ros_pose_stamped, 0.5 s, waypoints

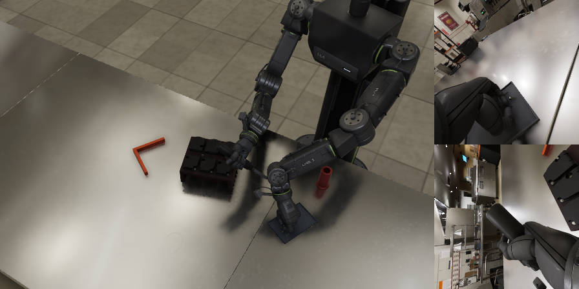R 706 40 228, 67 67 30, 67 -39 -63, 0, tips 30 55 85, 17 30 59, 5 29 59, -7 25 56, -18 25 53. L 656 226 5, 8 -2 -100, -22 -98 0, 1, tips 14 -30 90, 15 -50 92, 6 -37 62, -8 -34 55, -18 -33 50. Base. Camera 1339 598 1326, -45 -46 -76, -71 71 0
right_pose: {position: {x: 0.7061, y: 0.0400, z: 0.2283}, orientation: {x: -0.589, y: -0.019, z: -0.589, w: 0.553}}
right_gripper: {position: 0.0000}
right_thumb: {thumb_x: 0.0303, thumb_y: 0.0549, thumb_z: 0.0855}
right_index: {index_x: 0.0166, index_y: 0.0300, index_z: 0.0592}
right_middle: {middle_x: 0.0053, middle_y: 0.0287, middle_z: 0.0590}
right_ring: {ring_x: -0.0074, ring_y: 0.0252, ring_z: 0.0558}
right_little: {little_x: -0.0180, little_y: 0.0247, little_z: 0.0532}
left_pose: {position: {x: 0.6556, y: 0.2256, z: 0.0050}, orientation: {x: 0.993, y: -0.108, z: 0.043, w: 0.006}}
left_gripper: {position: 0.0012}
left_thumb: {thumb_x: 0.0142, thumb_y: -0.0296, thumb_z: 0.0903}
left_index: {index_x: 0.0152, index_y: -0.0499, index_z: 0.0917}
left_middle: {middle_x: 0.0056, middle_y: -0.0369, middle_z: 0.0622}
left_ring: {ring_x: -0.0083, ring_y: -0.0335, ring_z: 0.0552}
left_little: {little_x: -0.0180, little_y: -0.0327, little_z: 0.0500}
base: {forward: 0.0000, left: 0.0000, turn_left: 0.000}

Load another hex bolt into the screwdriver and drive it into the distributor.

right_pose: {position: {x: 0.7060, y: 0.0401, z: 0.2288}, orientation: {x: -0.591, y: -0.019, z: -0.588, w: 0.552}}
right_thumb: {thumb_x: 0.0289, thumb_y: 0.0581, thumb_z: 0.0830}
right_index: {index_x: 0.0178, index_y: 0.0369, index_z: 0.0472}
right_middle: {middle_x: 0.0042, middle_y: 0.0376, middle_z: 0.0489}
right_ring: {ring_x: -0.0088, ring_y: 0.0367, ring_z: 0.0433}
right_little: {little_x: -0.0189, little_y: 0.0340, little_z: 0.0375}
left_pose: {position: {x: 0.6556, y: 0.2251, z: -0.0017}, orientation: {x: 0.993, y: -0.109, z: 0.043, w: 0.006}}
left_gripper: {position: 0.0013}
left_thumb: {thumb_x: 0.0141, thumb_y: -0.0298, thumb_z: 0.0903}
left_index: {index_x: 0.0148, index_y: -0.0499, index_z: 0.0916}
left_middle: {middle_x: 0.0055, middle_y: -0.0371, middle_z: 0.0618}
left_ring: {ring_x: -0.0083, ring_y: -0.0338, ring_z: 0.0549}
left_little: {little_x: -0.0179, little_y: -0.0327, little_z: 0.0499}
base: {forward: 0.0000, left: 0.0001, turn_left: 0.000}
